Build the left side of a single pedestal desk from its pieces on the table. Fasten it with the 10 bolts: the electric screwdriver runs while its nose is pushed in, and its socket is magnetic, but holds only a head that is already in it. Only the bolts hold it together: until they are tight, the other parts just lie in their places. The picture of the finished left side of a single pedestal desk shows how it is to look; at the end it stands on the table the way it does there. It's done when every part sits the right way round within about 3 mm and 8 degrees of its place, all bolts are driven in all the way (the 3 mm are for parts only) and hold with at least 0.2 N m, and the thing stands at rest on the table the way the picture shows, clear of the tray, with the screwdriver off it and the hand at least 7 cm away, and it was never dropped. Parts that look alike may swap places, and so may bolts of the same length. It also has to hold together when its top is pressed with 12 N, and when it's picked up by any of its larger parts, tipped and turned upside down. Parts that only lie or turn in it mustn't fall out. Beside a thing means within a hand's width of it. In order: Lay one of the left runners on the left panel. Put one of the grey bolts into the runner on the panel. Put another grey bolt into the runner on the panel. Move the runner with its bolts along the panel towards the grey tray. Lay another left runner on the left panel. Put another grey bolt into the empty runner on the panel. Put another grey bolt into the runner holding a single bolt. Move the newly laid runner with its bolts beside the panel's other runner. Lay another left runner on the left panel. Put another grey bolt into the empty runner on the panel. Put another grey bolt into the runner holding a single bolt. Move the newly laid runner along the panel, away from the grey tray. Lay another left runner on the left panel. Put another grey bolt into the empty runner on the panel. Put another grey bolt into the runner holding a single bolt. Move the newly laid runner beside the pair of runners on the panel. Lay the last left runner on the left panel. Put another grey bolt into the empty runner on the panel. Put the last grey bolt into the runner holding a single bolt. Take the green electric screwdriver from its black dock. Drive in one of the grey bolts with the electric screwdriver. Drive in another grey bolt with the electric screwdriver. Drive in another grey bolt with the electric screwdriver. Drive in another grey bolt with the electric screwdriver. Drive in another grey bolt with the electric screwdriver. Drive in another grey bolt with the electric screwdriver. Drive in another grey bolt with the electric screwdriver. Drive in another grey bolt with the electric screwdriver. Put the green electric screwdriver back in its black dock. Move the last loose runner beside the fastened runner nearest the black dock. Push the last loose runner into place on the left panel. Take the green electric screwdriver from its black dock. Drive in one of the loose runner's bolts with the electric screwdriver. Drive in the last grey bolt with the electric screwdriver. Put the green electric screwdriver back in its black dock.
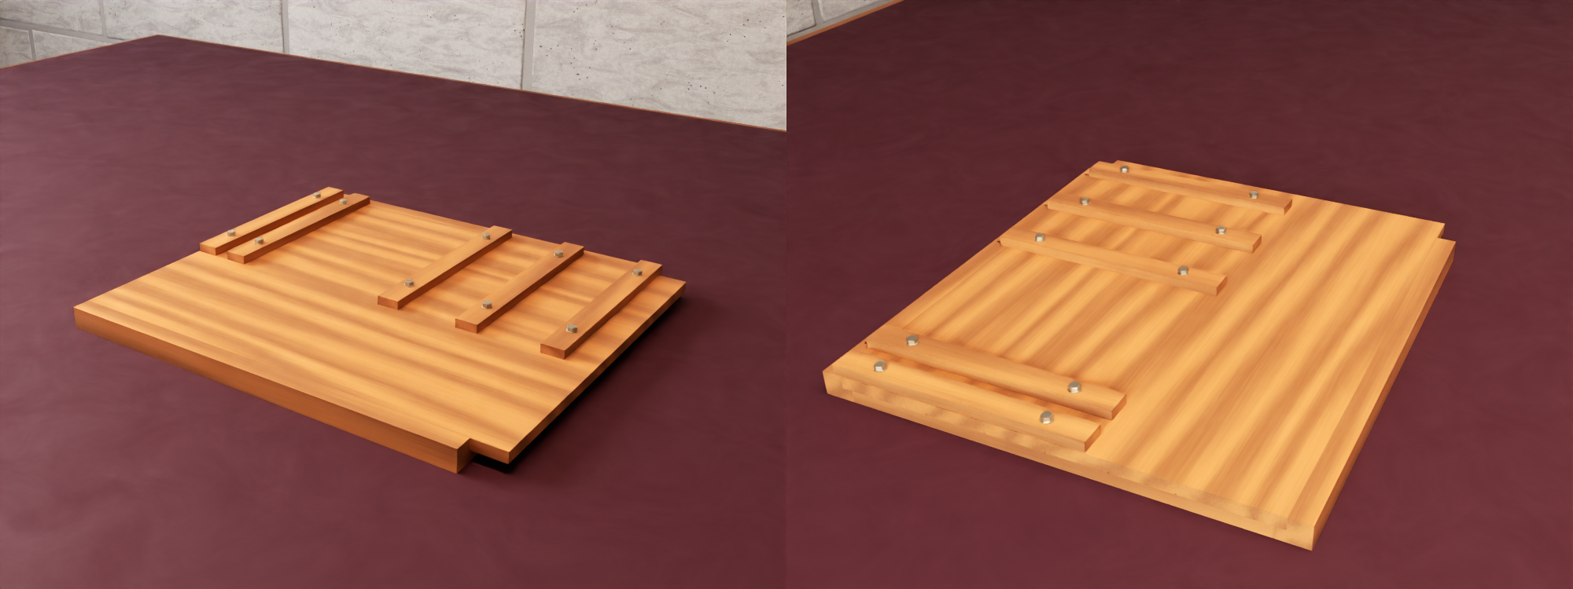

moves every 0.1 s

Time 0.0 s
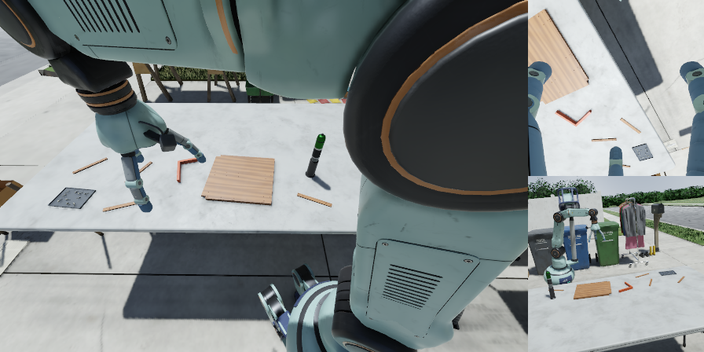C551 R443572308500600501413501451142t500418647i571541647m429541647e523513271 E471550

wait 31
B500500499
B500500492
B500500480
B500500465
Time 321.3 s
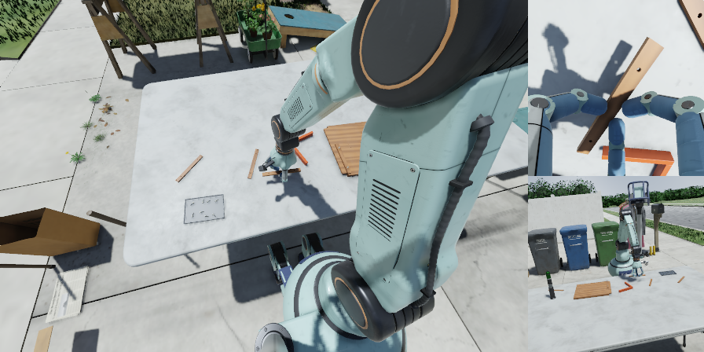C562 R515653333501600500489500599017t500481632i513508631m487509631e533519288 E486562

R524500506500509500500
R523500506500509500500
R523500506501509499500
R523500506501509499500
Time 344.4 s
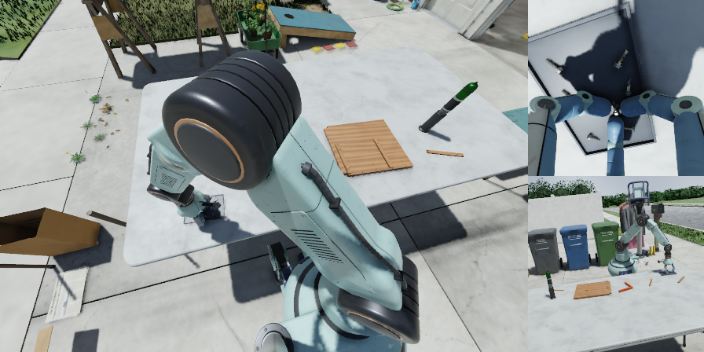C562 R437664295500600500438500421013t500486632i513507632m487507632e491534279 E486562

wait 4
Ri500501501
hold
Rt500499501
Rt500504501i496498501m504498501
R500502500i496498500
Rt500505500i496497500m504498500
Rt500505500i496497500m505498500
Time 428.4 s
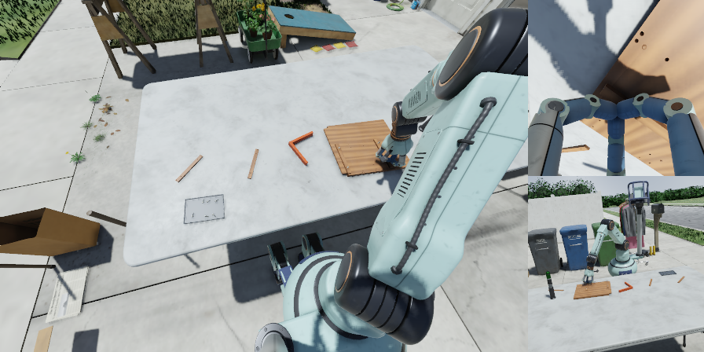C562 R629656347534593490480518596000t500493632i507504633m493504632e574535305 E486562

hold
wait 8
R500502500i496498497m502498499
Rt500501500i498499499m501499500
Rt500499500i501500500m499500500
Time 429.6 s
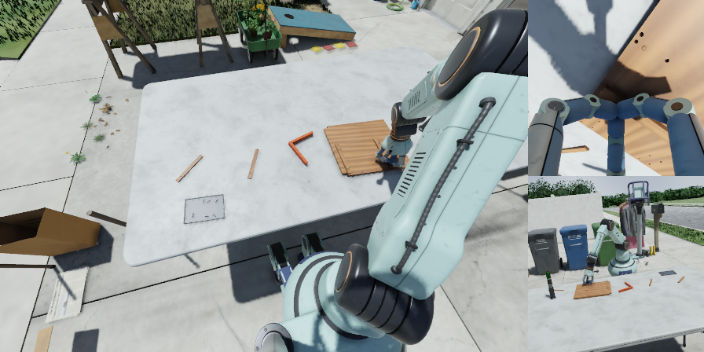C562 R629657347534593490480518596000t500493632i507504633m493504632e574535305 E486562

Rt500498500i502501500m498501500
Rm499501500
Rt500498500m499501500
Rt500495500i503502500m497502500
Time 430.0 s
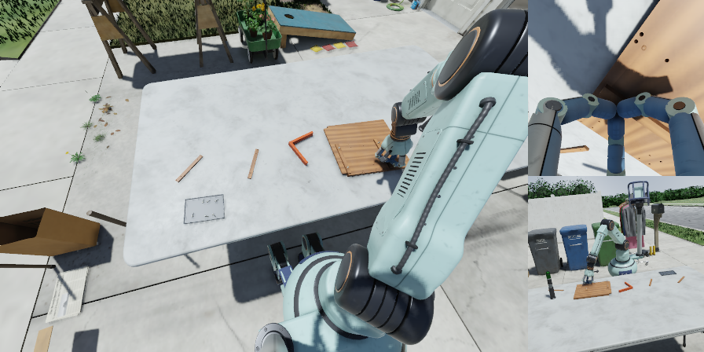C562 R629657347534593490480518596003t500491632i509505633m492505632e574535305 E486562

hold
hold
hold
Rt500499500i501501500m498501500
R500498500t500499500
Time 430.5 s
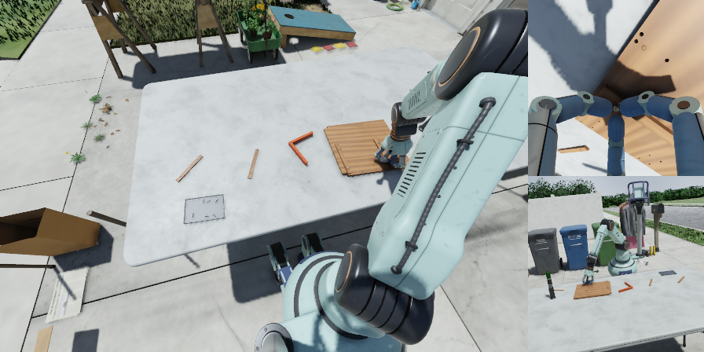C562 R629657347534593490480518596011t500487632i512507633m489507632e574535305 E486562

R500494500
R500488500
R499484500
R500489499
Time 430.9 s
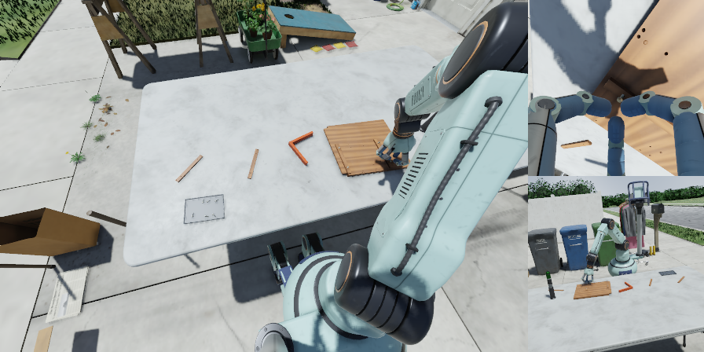C562 R629652347534593490480518596012t500486632i512507633m488507632e573533303 E486562

R500496500
R500500500
R500500500
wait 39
Rt500499500i501500499
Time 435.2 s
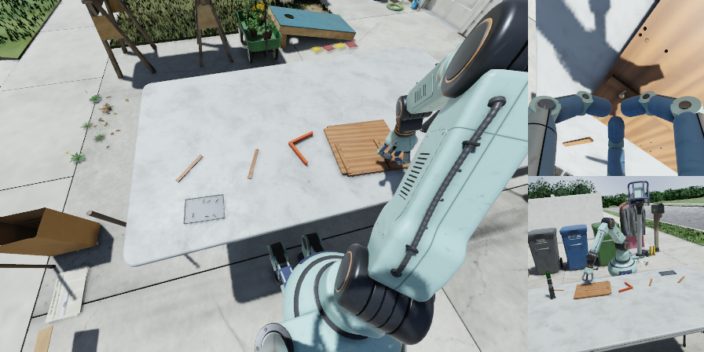C562 R629651347534593490480518596012t500486632i512507633m488507632e572532303 E486562

R500499501501503501500
R500498502503506501500t500498500i502501500m498501500
R500498504505512502500
R500499505508519503500t500497500i503502500m496502500
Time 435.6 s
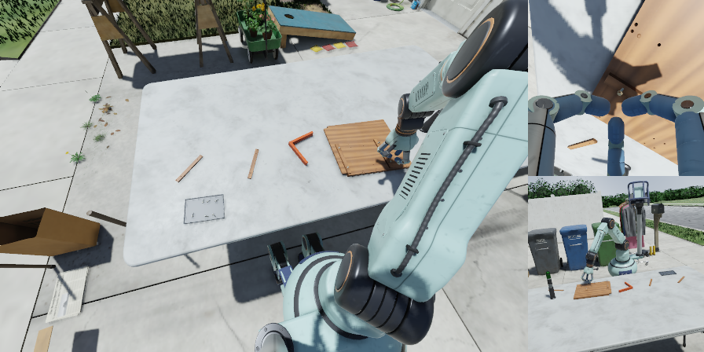C562 R629650348532594490490513599016t500484632i514508632m486508632e573532303 E486562

R501500507510526503500t500497500
R501500509511532504500t500497500i503502500m497502500
R500500510511534505500t500497500i503502500m497501500
R500500510510534506500t500497500i503502500m497502500
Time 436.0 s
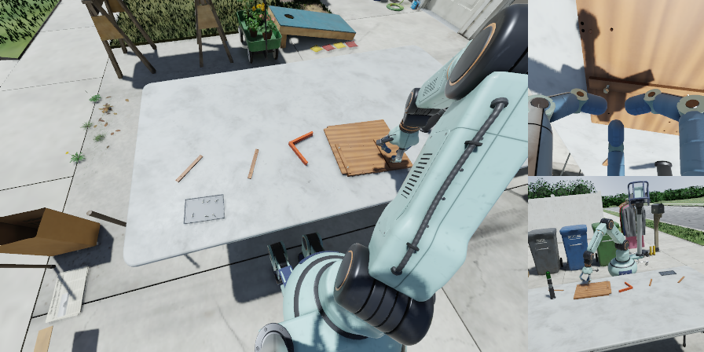C562 R629650352522597493535499594023t500480632i517510632m483510632e576534303 E486562

R500500510509535506500t500496500i503502500m497502500
R501501510508536507500i503501500m497502500
R501500510508536507500t500496500i504502500m497502500
R500501510507536507500
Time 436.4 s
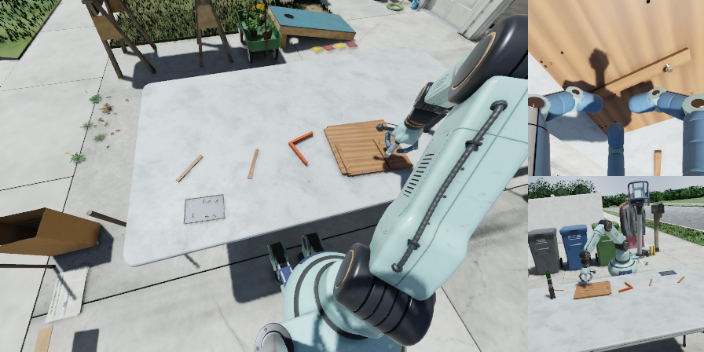C562 R629651356510599497579494561032t500476632i521512632m479512632e580536304 E486562

R500501509505532506500t500496500i504502500m497502500
R500500508503527506500
R500501505502520505500m498501500
R500501503501513503500
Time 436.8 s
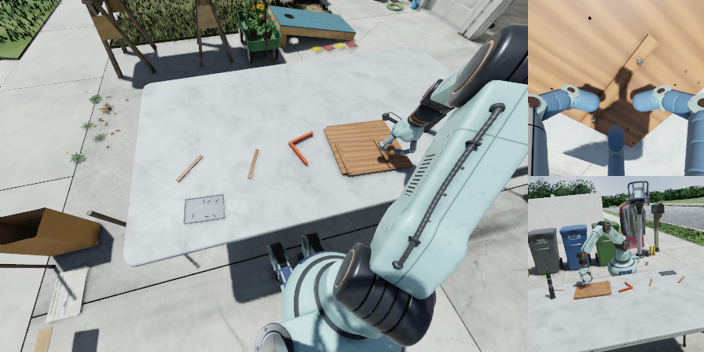C562 R629651360501600500597499523039t500472632i524514632m476514632e583539305 E486562

R500500501501507501500
hold
R500500500500500500500
hold
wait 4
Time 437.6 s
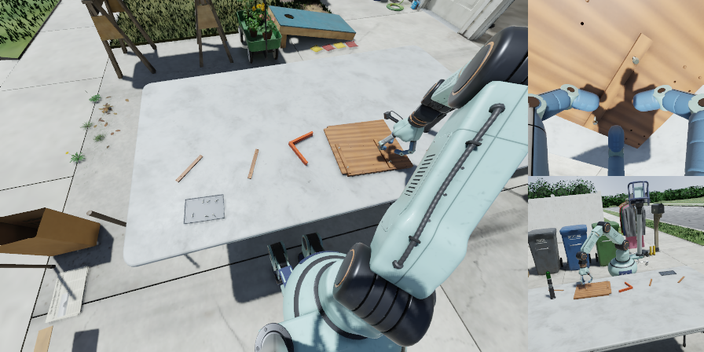C562 R629651360500600500599500517040t500472632i524514632m476514632e583539305 E486562

hold
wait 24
R500507500
R500516500
R500521500
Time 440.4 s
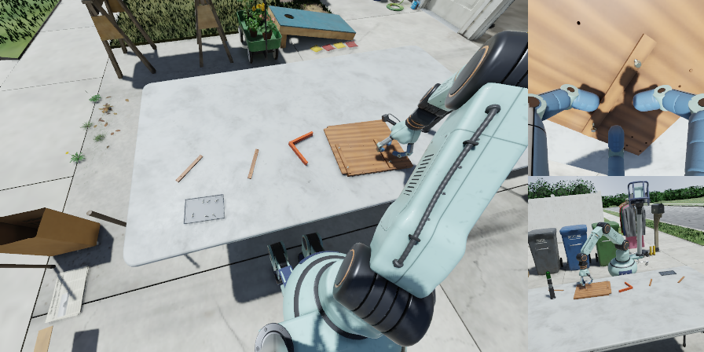C562 R629656360500600500599500517040t500472632i524514632m476514632e584541306 E486562

R500521500
R500515500500501500500
R500507500
hold
R500502500
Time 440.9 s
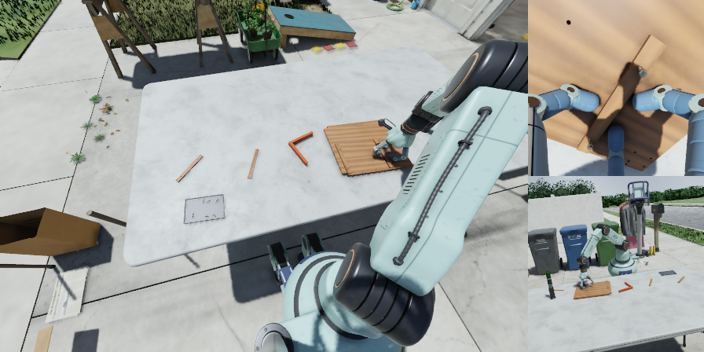C562 R629661360500600500599500516039t500472632i524514632m476514632e585544308 E486562

Ri500500501
Rm500500501
hold
Rt500500501
Ri500501501
Rm499500501
hold
Ri500501501
Rt500505501i496498501m504498501
Rt500505500
Rt500511500i490494500m510494500
Rt500505500i495497500m505497500
